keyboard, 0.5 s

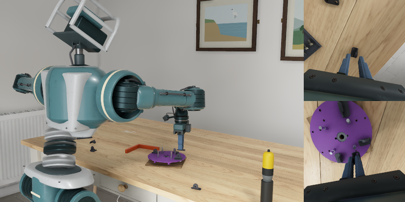R 139 469 1682, -1 100 1, 33 0 94, 6. L -497 486 2005, 0 100 0, -45 0 -89, 24. Base. Camera 543, 0 14 99, 100 0 0

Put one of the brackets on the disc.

R> f19 s2 x6
